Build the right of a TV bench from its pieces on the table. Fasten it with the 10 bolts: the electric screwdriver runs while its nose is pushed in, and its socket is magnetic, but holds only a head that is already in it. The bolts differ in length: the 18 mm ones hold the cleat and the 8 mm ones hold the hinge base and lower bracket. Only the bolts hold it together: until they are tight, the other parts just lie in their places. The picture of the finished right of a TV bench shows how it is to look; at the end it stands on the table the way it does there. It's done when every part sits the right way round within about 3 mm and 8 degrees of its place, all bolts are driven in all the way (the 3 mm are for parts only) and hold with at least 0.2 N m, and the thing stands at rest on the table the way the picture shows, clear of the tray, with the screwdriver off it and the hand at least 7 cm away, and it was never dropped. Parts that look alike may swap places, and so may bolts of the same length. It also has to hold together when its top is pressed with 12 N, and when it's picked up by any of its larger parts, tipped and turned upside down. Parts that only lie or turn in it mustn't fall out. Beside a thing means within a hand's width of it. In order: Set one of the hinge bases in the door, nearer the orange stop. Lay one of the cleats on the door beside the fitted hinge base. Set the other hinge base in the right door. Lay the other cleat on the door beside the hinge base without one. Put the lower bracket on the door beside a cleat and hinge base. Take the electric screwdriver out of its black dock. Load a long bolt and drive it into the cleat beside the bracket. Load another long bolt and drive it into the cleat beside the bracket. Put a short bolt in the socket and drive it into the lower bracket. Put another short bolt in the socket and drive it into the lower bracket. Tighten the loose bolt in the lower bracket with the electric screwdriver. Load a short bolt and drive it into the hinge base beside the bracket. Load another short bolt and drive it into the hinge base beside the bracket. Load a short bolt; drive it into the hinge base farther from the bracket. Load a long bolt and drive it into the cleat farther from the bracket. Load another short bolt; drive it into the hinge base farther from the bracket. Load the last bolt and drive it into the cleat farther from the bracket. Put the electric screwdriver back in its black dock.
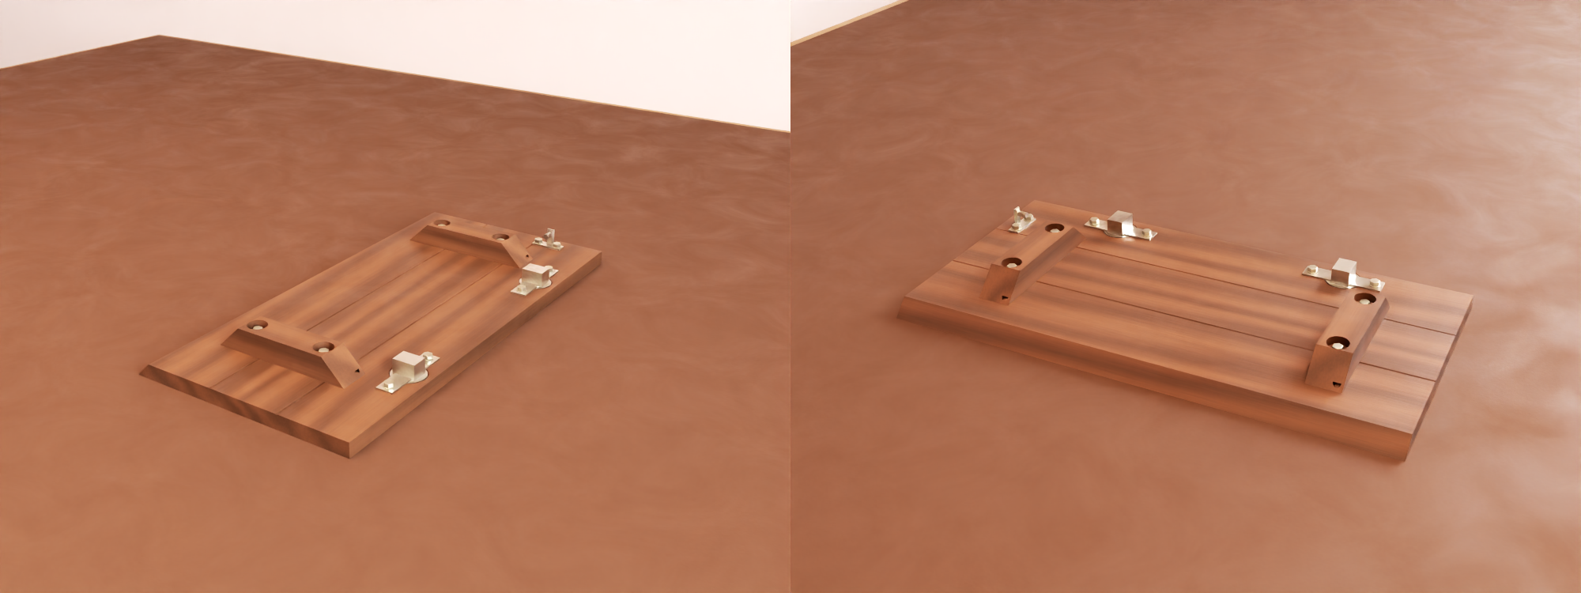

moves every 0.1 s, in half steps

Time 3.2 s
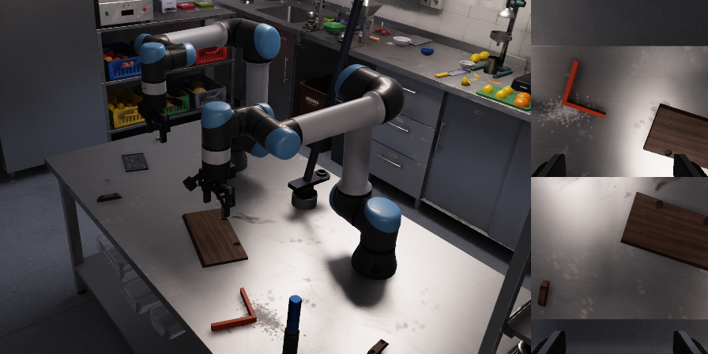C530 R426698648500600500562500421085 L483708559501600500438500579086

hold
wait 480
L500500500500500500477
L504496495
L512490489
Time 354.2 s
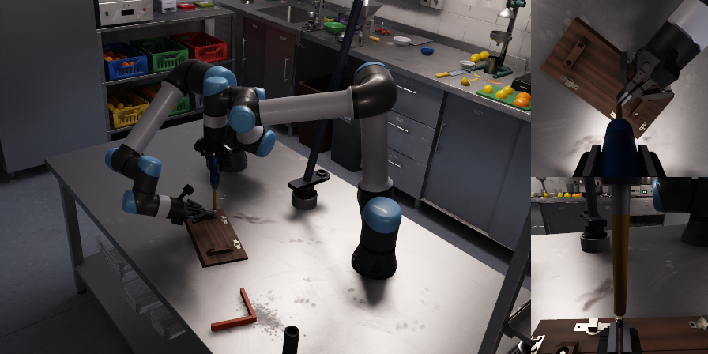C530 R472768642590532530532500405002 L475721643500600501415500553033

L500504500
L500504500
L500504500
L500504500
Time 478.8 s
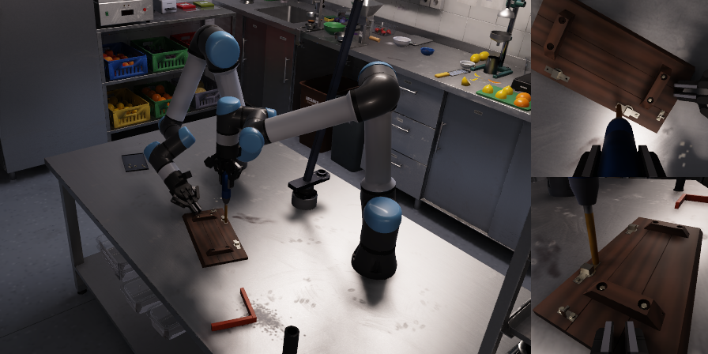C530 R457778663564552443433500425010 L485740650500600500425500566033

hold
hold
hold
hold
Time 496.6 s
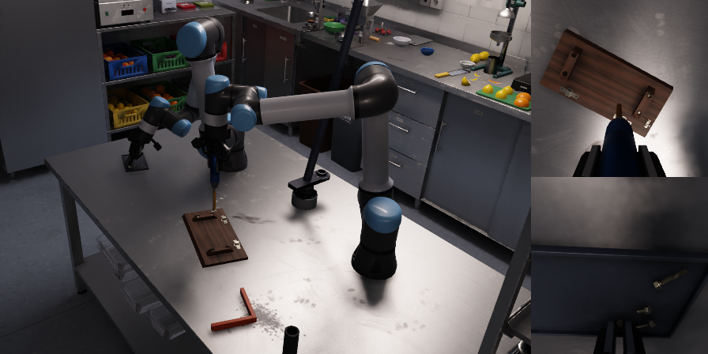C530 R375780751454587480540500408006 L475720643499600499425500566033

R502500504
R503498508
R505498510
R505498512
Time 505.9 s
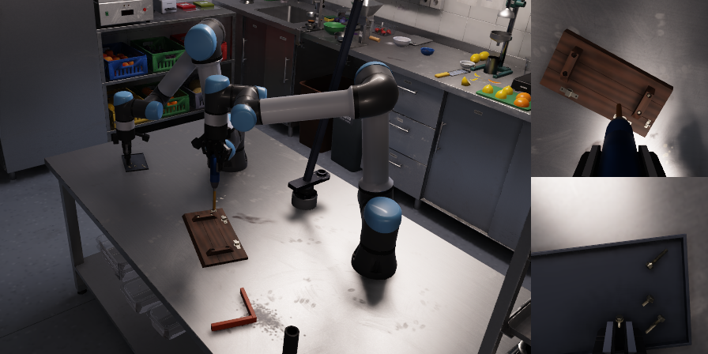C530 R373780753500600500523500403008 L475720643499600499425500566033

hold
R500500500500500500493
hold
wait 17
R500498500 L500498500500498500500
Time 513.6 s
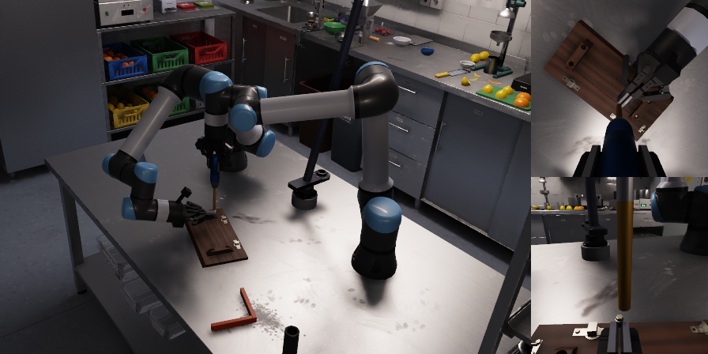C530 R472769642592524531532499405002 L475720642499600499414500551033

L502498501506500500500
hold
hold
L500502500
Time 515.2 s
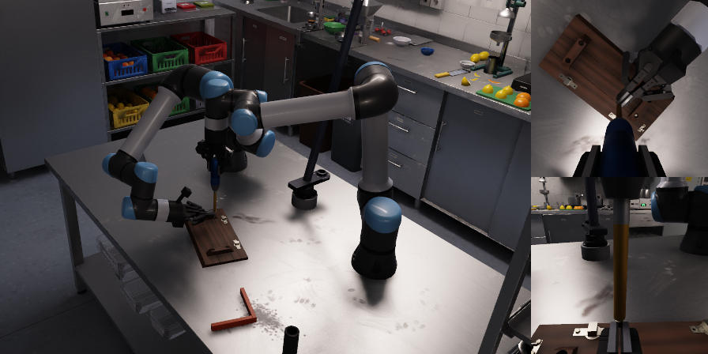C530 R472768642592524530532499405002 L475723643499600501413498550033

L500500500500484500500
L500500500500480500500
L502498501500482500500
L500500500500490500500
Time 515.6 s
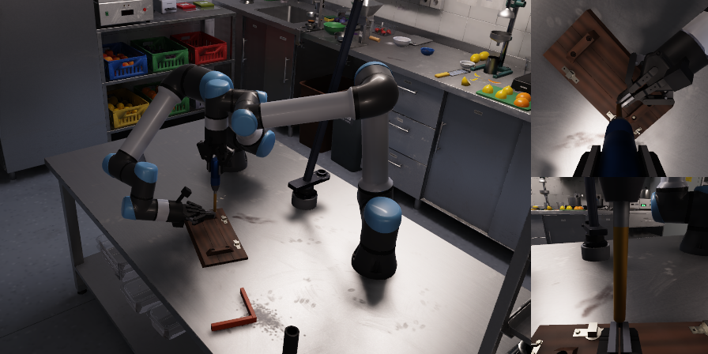C530 R472768642592524530532499405002 L476723643499600501408499539033

L500500500500496500500
hold
hold
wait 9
R500500500501500498514
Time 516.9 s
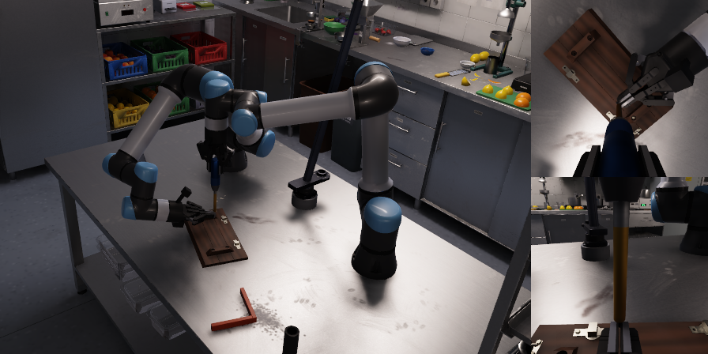C530 R472768642592524530532499405002 L476723643499600501407499537033

R500500500501500498504
hold
hold
hold
hold
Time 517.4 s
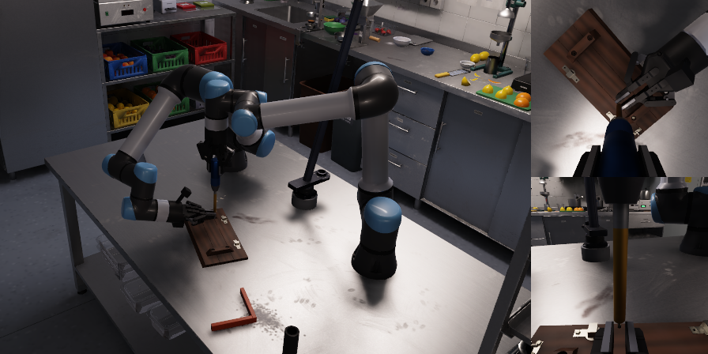C530 R472768642592524531531500405010 L476723643499600501407499537033

hold
hold
hold
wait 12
R498500499 L501498498
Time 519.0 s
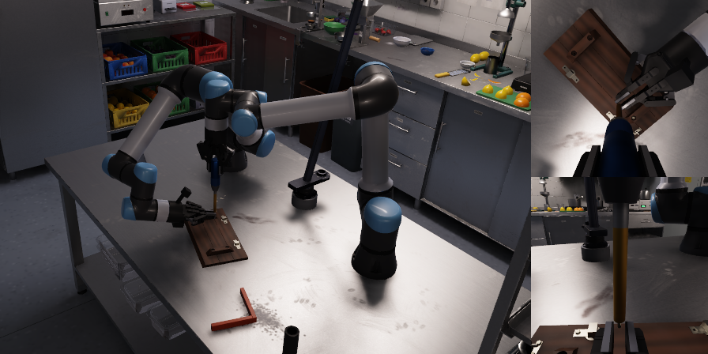C530 R472768642592524531531500405010 L476723643499600501407499537033

R490498497 L507502492
R481496494499500502500 L514504483
R481500494495500512500 L528510471
R488506495492500525500 L537514460
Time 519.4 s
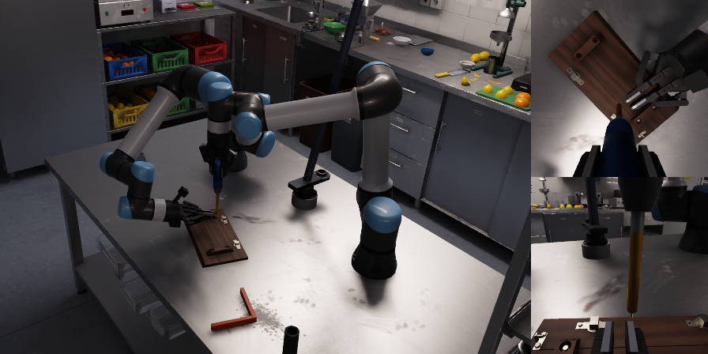C530 R469768641591527530532499405010 L479724639499600501407498537033

R498510499490500531500 L543518453
R506514502490500533500 L545518454498500499500
R510516503490500536500 L542518457
R510514503489500535500 L539520457
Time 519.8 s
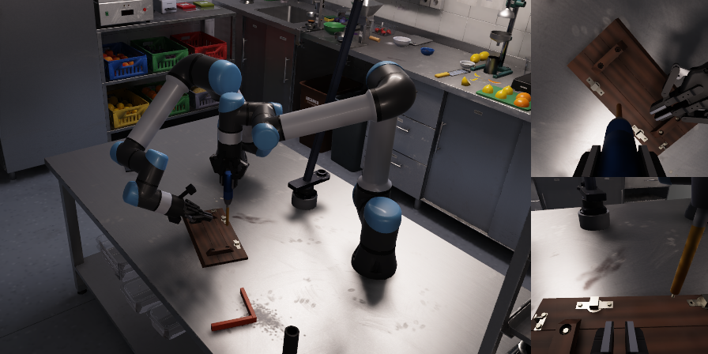C530 R470771641582550527532500405010 L488729629499600501407498537033

R510516503489502535500 L535522462
R509518502490502533500 L530524468
R506518502493500523500 L518524482498500499500
R503518503497500510500 L505520494
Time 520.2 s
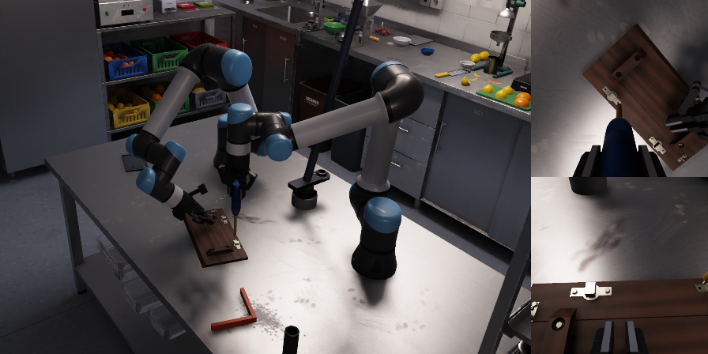C530 R471774642570567523531500405010 L495734623499600501407499537033

L500512500
R500504500499500502500
hold
R500500500
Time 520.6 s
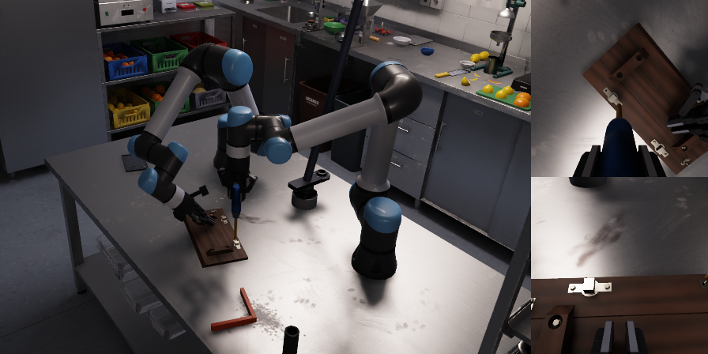C530 R472776642568569522531500405010 L495736622499600501407499537033

hold
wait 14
L500498500501500498500
L498498499
hold
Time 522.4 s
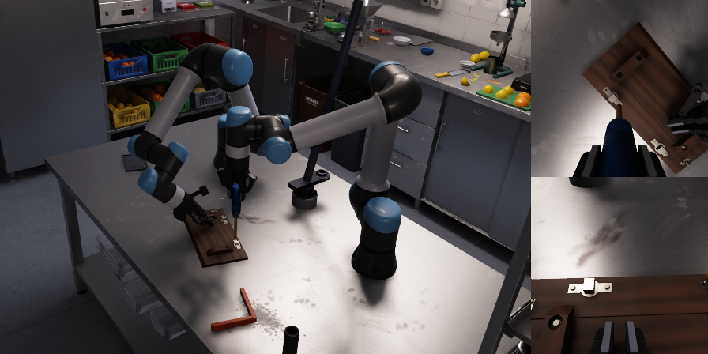C530 R472776642568569522531500405010 L494736622500600501407500537033

L500500500
hold
L500502500
hold
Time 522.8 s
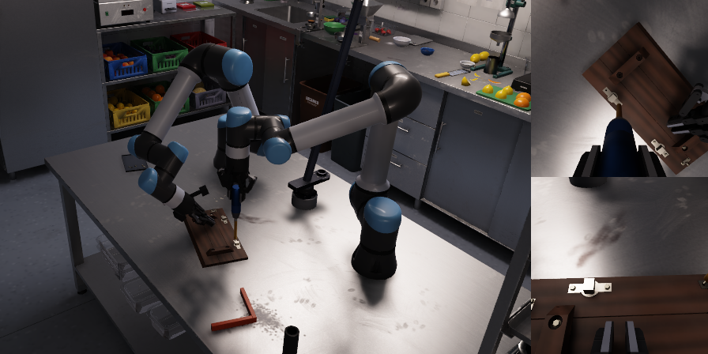C530 R472776642568569522531500405010 L494736622500600501407500537033

L500502500
hold
L500500500
L500500500
L500502500
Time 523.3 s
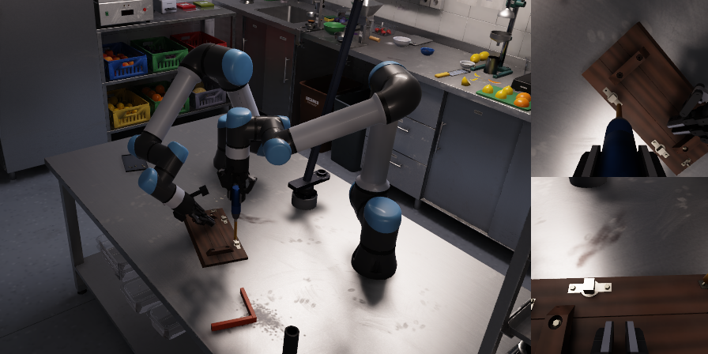C530 R472776642568569522531500405010 L494737622500600501407500537033

L500502500
L500502500
hold
L500500500
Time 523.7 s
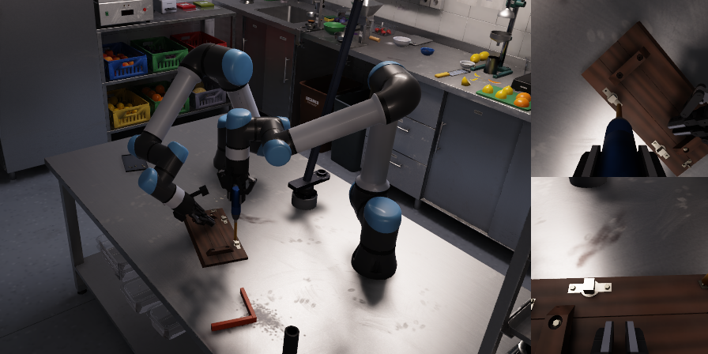C530 R472776642568569522531500405010 L494738622500600501407500537033

L500502500
hold
L500498500
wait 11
R500502500 L500502500
R500506500 L500508500
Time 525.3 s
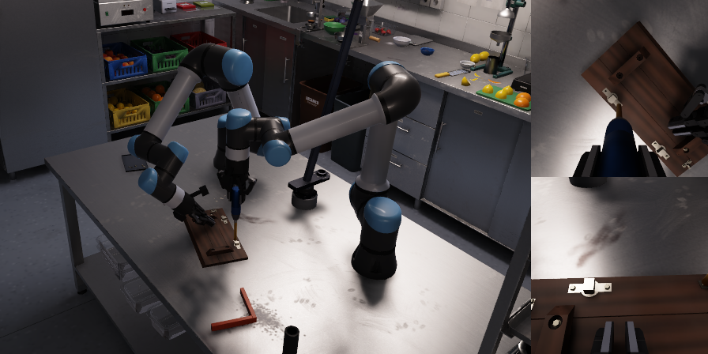C530 R472777642568569522531500405010 L494738622500600501407500537033

R500508500 L500512500
R500508500
R500506500
R500506500
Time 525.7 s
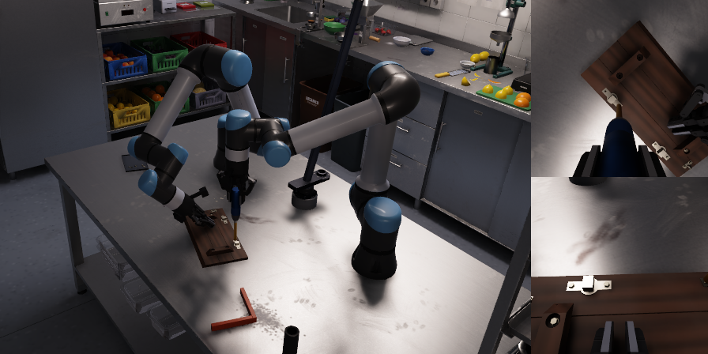C530 R472778642569569522531500405010 L494739622500600501407500537033

R500508500 L500508500
hold
hold
R500506500 L502508501
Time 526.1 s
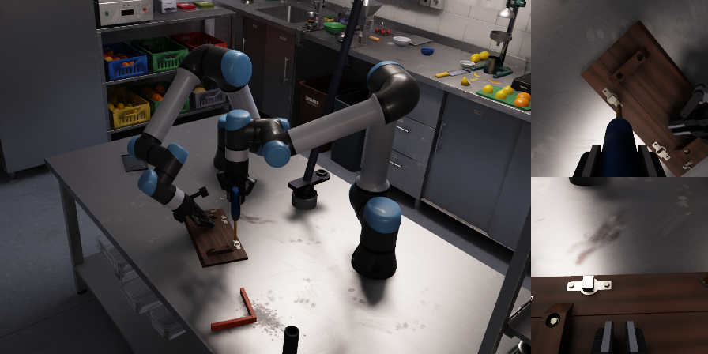C530 R472778642569569523531500405010 L494739622500600501407500537033

hold
hold
L501508498
hold
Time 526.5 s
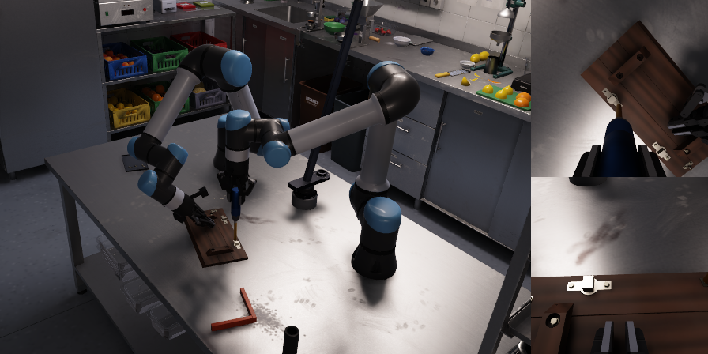C530 R472778642569569523531500405010 L494739622500600501407500537033

L500508500
R500508500
L500510500
R500506500
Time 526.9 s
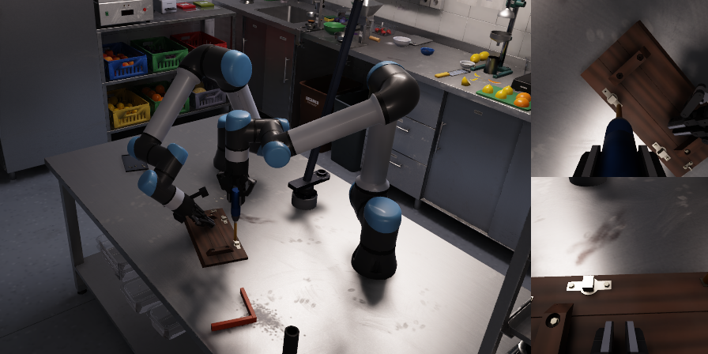C530 R472778642569569523531500405010 L494739622500600501407500537033

hold
hold
hold
hold
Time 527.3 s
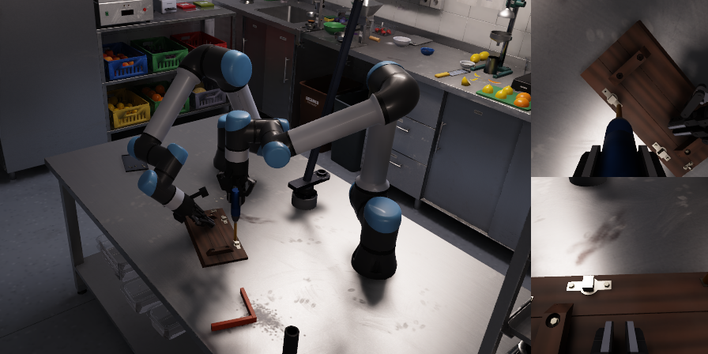C530 R472778642569569523531500405010 L494739622501600501407500537033

hold
R500508500
L502508501
R500506500 L502510501
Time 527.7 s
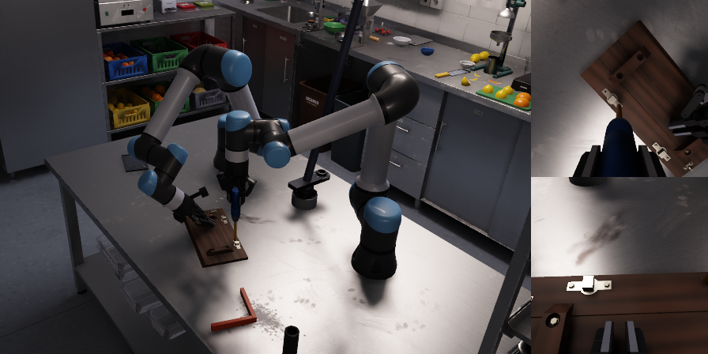C530 R472778642569569523531500405010 L494740622500600501407500537033

hold
L501508498
hold
hold
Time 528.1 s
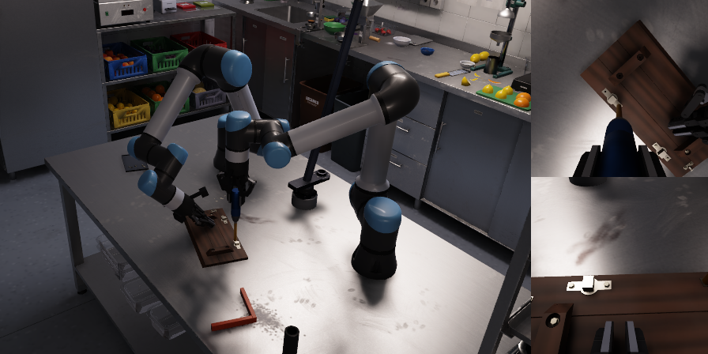C530 R472778642569569523531500405010 L494740622500600501407500537033

hold
R500508500 L502510501
hold
R500506500
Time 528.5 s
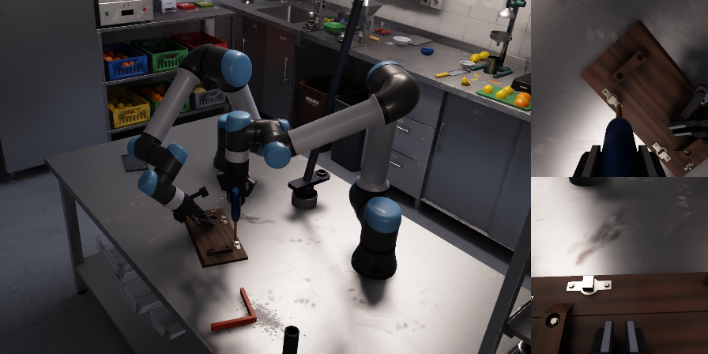C530 R472778642569569523531500405010 L494740622500600501407500537033

hold
hold
hold
hold
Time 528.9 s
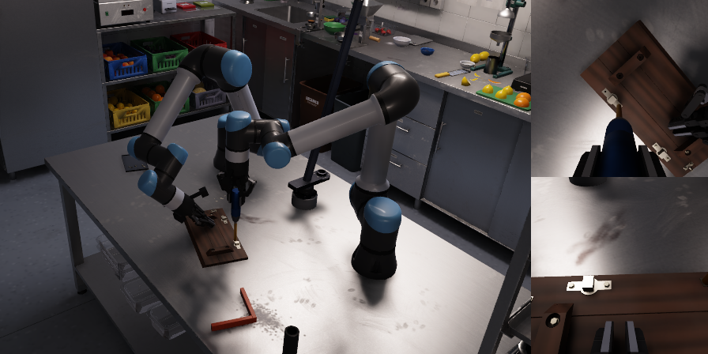C530 R472778642569569523531500405010 L494740622500600501407500537033

hold
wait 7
L500506500
L500498500
L500492500
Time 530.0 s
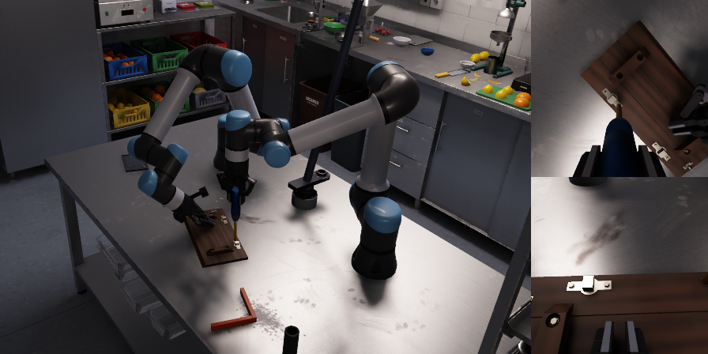C530 R472778642569569523531500405010 L494739622500600501407500537033

L500490500
L500484500
L498476499
L498476496
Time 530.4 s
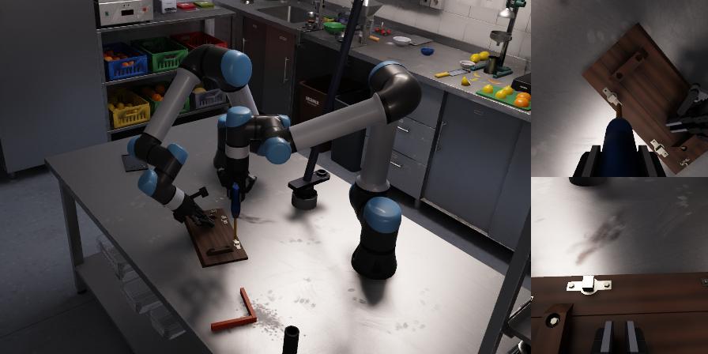C530 R472778642569569523531500405010 L494736622500600501407500537033

L498478496
L500484497
L498490499
hold
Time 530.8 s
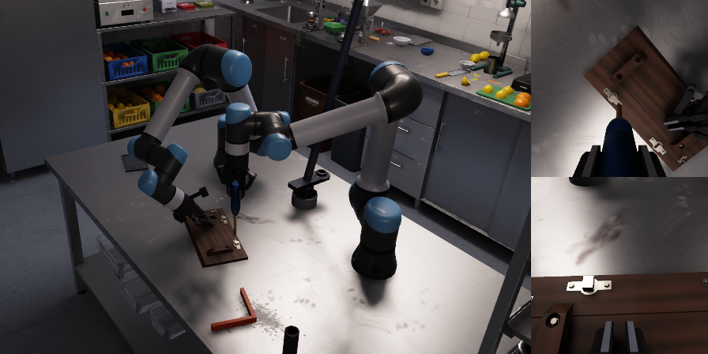C530 R472778642569569523531500405010 L494733622500600501407500537033

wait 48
R500502500 L499498502
R500488500 L492494506
R492474509500502503500 L482490511
R472466529504504511500 L467484520
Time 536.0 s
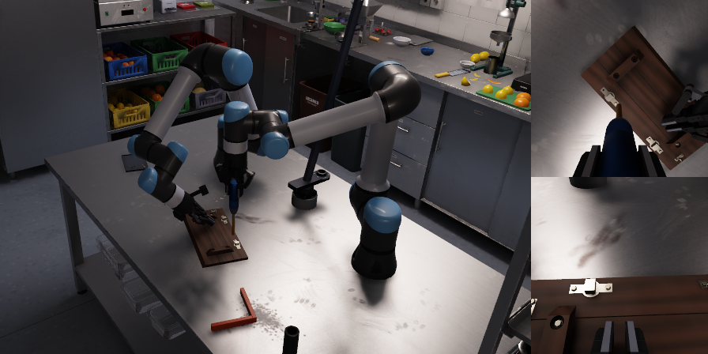C530 R471775643568570522531500405010 L492732623500600501407500537033

R453472552506506518500 L454478526499500502500
R439478569507508522500 L439470535
R434484578510510525503 L431466538
R430486579509510526503 L428464541499500502500
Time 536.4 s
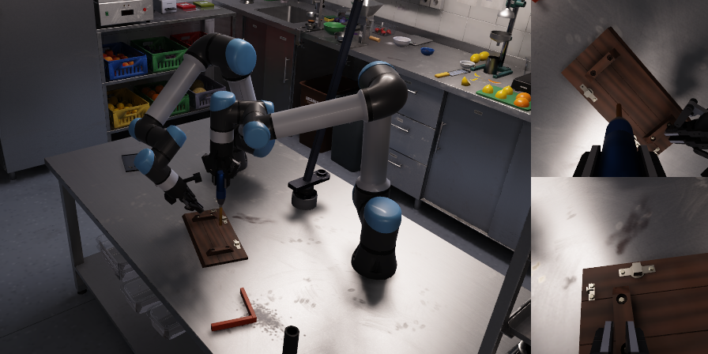C530 R461771654560577522525508404011 L481727629500600500407500537033

R430486579508510528495 L432466539
R427486582508510528500 L442472534
R431486581508510528500 L458480525
R430488579508512528500 L473486516
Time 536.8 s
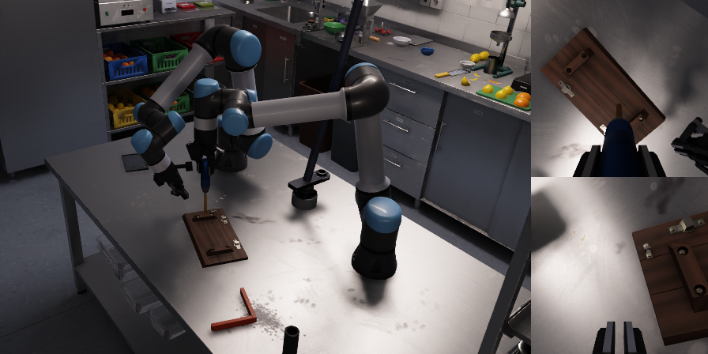C530 R443767673544587521513518402008 L467720637499600499407500537033

R427488582507514529500 L482492511
R427490582505512528500
R427492579505512528500 L499498502
R428496578505512528500
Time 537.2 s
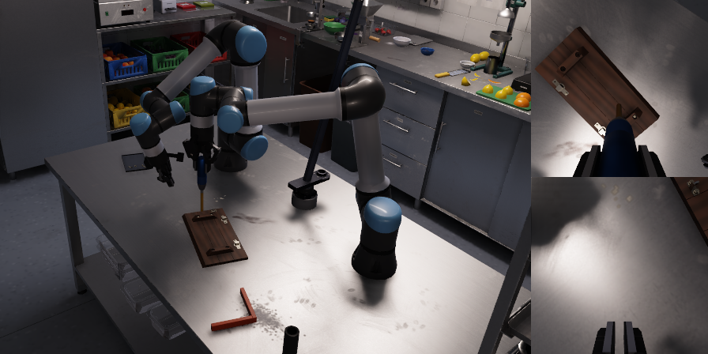C530 R427765691528594520498521402008 L465720638499600500407499537033

R428500581505514528500
R427504582502514528500
R425506581502514528500 L500498500497500500500
R427508577501514527500
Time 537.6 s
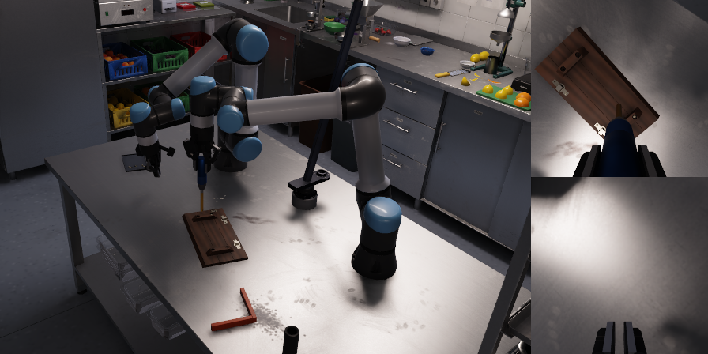C530 R411766708512598519483521404008 L465719638499600499407499537033

R427510577499514528500 L500498500
R427512579499514528500
R427512579499514528500
R428512581498514527500
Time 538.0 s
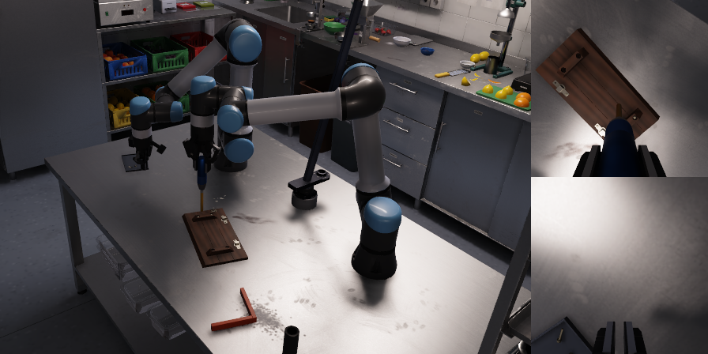C530 R395768725495598517469514406008 L465719638499600499407499537033

R428510581497514529500
R428510581497514529500
R433516575496514526500
R450524555496510520500
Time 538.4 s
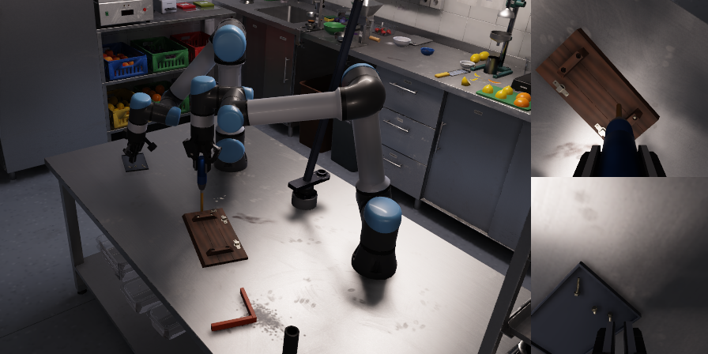C530 R382770740480597515459505409008 L465719638499600499407499537033

R467528535498506514500
R486528517
R496522505
hold
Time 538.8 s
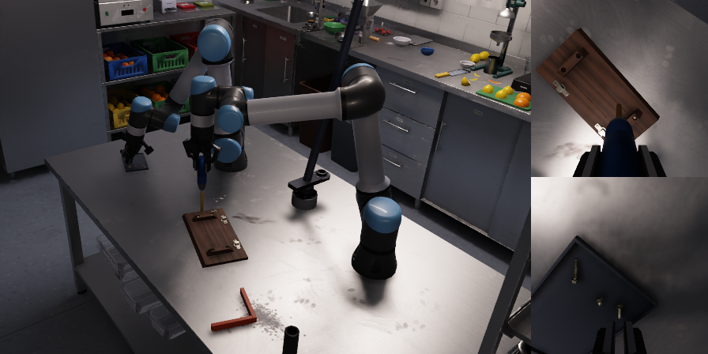C530 R376776747473595514455500411008 L465719638499600498407499537033

hold
hold
hold
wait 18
R499500502
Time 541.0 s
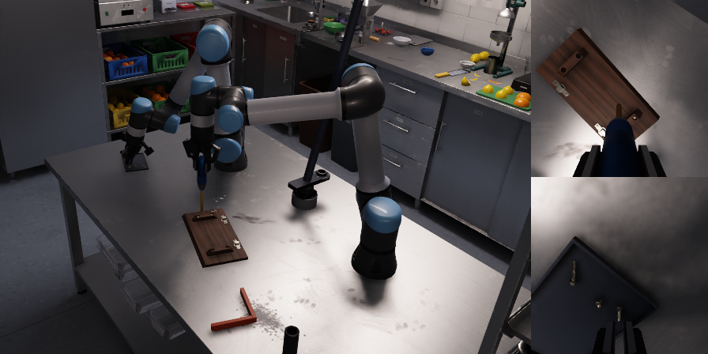C530 R376777747473595514455500411008 L465719638499600499407499537033

hold
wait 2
R500502500
R500504500
R500506500
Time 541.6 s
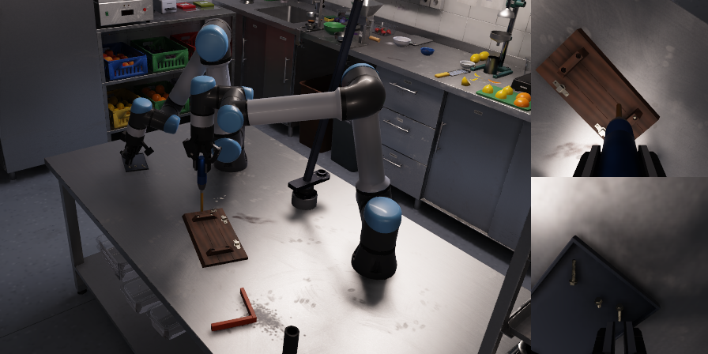C530 R376777747473595514455500411008 L465719638499600499407499537033

R500506500
R500504500
R500504500
R500506500
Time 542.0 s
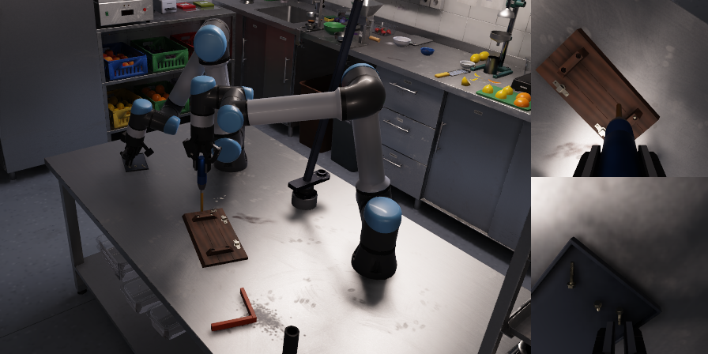C530 R376778747473595514455500411008 L465719638499600499407499537033

R500506500
R500506500
hold
R500504500
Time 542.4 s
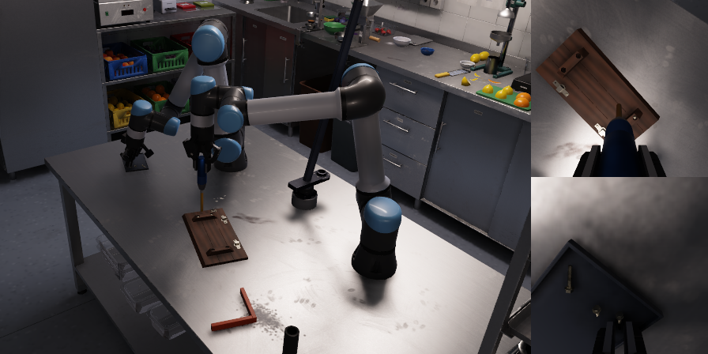C530 R376779747473595514455500411008 L465719638499600499407499537033

hold
R500502500
R500502500
R500504500
R500500500
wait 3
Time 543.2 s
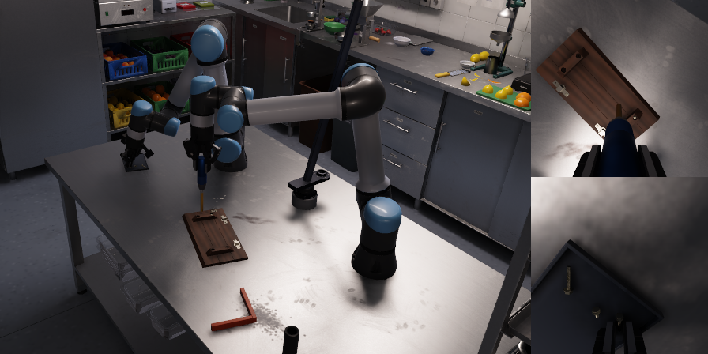C530 R376780747473595514455500411008 L465719638499600499407499537033

hold
hold
hold
hold
R500500500500500500492
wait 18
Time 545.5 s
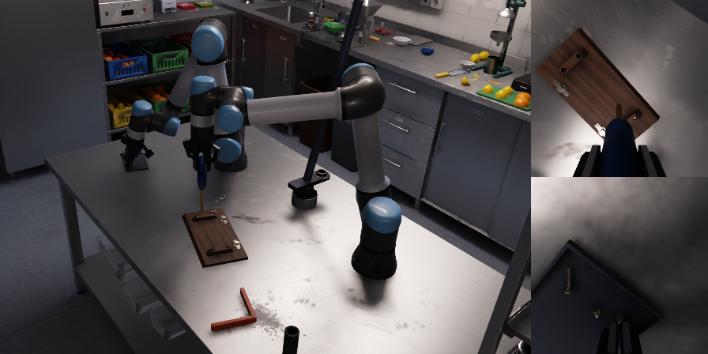C530 R376780747473595514455500411002 L465719638499600499407499537033

R500492500 L500498500500504500500
R500478500 L500498500500510500500
R509470487502498494500 L500498500500520500500
R527472462505494485500 L500498500500536500500
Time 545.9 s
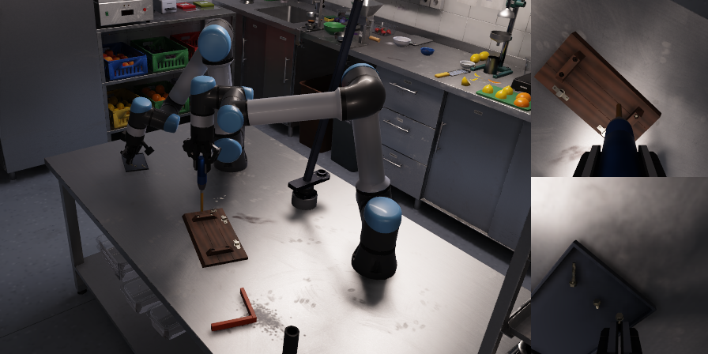C530 R377775745475596515456503410002 L465719638499600499412500548033

R544480440507490477500 L499498502500550500500
R556490422510488469500 L499498502500560500500
R561494413509486465500 L499498502500562500500
R564494410508486462500 L499498502500556500500
